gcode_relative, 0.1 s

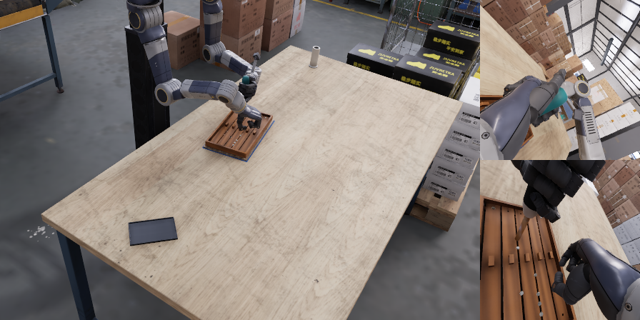R 527 -127 65, 0 0 -100, 48 88 0, 4, tips 18 33 106, 18 61 108, 6 44 75, -10 40 66, -21 39 60. L 429 -91 212, -28 -93 22, -96 29 0, 0, tips 65 -96 78, 21 -42 87, 5 -34 77, -11 -31 70, -30 -51 77. Base. Camera 1277 -1450 1115, -40 68 -62, 83 55 7

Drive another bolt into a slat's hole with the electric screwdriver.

T1 G91 G1 X0.0 Y0.0 Z0.0 A0.0 B0.0 C0.0 S4.0
